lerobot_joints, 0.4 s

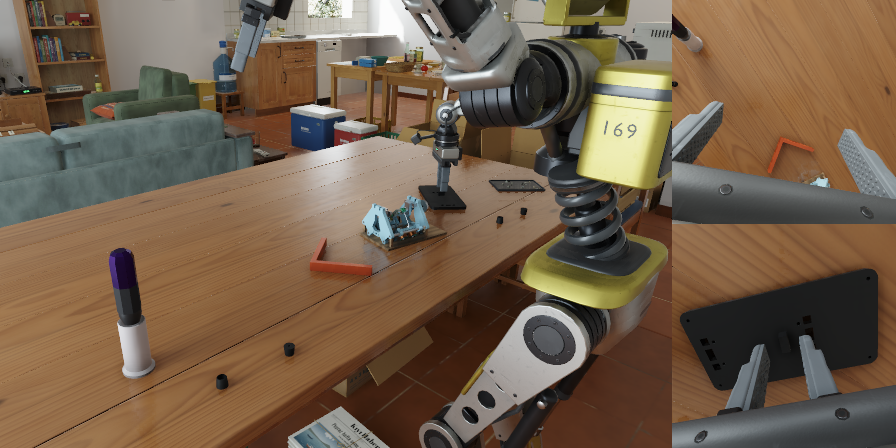R joints 87 48 -120 71 -80 59 -27, 500 -363 43, 0 0 -100, 74 -67 0, 30. L joints -11 136 25 100 118 -76 72, 445 350 443, 32 18 -93, 69 -72 10, 110. Torso joints 423. Base. Camera -296 889 520, 65 -66 -38, -71 -70 1
{"right_j1.pos": 87.5, "right_j2.pos": 48.1, "right_j3.pos": -120.3, "right_j4.pos": 71.2, "right_j5.pos": -80.4, "right_j6.pos": 59.2, "right_j7.pos": -27.4, "right_grip.pos": 27, "left_j1.pos": -11.2, "left_j2.pos": 136.2, "left_j3.pos": 24.6, "left_j4.pos": 100.2, "left_j5.pos": 118.2, "left_j6.pos": -76.2, "left_j7.pos": 72.0, "left_grip.pos": 100, "t1.pos": 422.5, "forward.pos": 0.0, "left.pos": 0.0, "turn_left.pos": 0.0}

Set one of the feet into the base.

{"right_j1.pos": 87.5, "right_j2.pos": 48.2, "right_j3.pos": -120.3, "right_j4.pos": 71.2, "right_j5.pos": -80.4, "right_j6.pos": 59.3, "right_j7.pos": -27.4, "right_grip.pos": 27, "left_j1.pos": -3.0, "left_j2.pos": 131.1, "left_j3.pos": 8.4, "left_j4.pos": 110.2, "left_j5.pos": 102.4, "left_j6.pos": -55.5, "left_j7.pos": 90.4, "left_grip.pos": 100, "t1.pos": 421.7, "forward.pos": -0.2, "left.pos": -0.1, "turn_left.pos": 0.0}
